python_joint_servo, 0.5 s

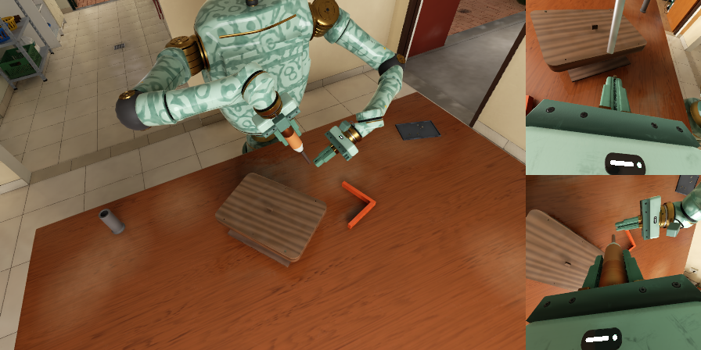R joints 103 37 -85 112 129 -87 100, 436 -54 304, 0 40 -92, -1 92 40, 34. L joints 49 45 -64 108 115 -51 138, 422 45 136, 0 -87 -50, -100 0 0, 2. Torso joints 315. Base. Camera 988 -296 840, -64 17 -75, 37 92 -11
right.servo_j([1.800, 0.647, -1.480, 1.950, 2.245, -1.522, 1.744])
right.gripper.move(0.034)
left.servo_j([0.855, 0.794, -1.114, 1.881, 2.009, -0.894, 2.404])
left.gripper.move(0.002)
torso.move(0.315)
base.move(0.000, 0.000, 0.000)

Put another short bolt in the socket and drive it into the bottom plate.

right.servo_j([1.800, 0.653, -1.471, 2.013, 2.227, -1.484, 1.786])
right.gripper.move(0.024)
left.servo_j([0.855, 0.794, -1.115, 1.882, 2.008, -0.893, 2.405])
left.gripper.move(0.004)
